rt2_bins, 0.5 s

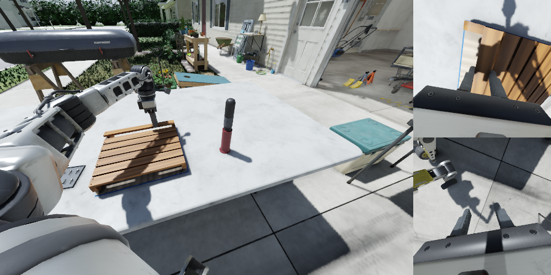R 340 -311 127, 0 0 -100, 97 -23 0, 52. L 480 504 73, -8 -9 -99, -68 -73 12, 32. Base. Head 28 40. Camera 115 40 440, 68 36 -64, 47 -88 0

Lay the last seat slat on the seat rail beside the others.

0 128 128 128 128 128 128 134 128 128 125 128 128 128 203 128 128 128 128 128
